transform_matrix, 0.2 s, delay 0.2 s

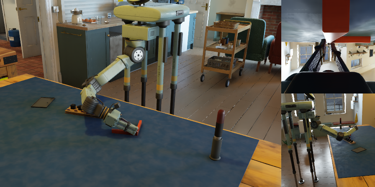R 715 324 36, -35 83 -44, -92 -39 0, 13. Base. Camera 1727 980 707, -79 -49 -37, -53 85 2
matrix: 0.172 -0.921 -0.350 0.715 -0.403 -0.390 0.828 0.324 -0.899 -0.001 -0.438 0.036; gripper: 0.013
base: 0.000 0.000 0.000

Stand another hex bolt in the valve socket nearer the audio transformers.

matrix: 0.172 -0.921 -0.350 0.715 -0.403 -0.390 0.828 0.323 -0.899 -0.001 -0.439 0.036; gripper: 0.006
